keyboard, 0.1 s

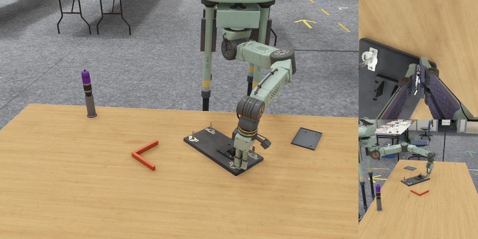R 222 746 983, -2 99 14, -53 11 -84, 5. Base. Camera 788, 0 50 87, 100 1 0

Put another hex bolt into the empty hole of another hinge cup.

> s1 x5
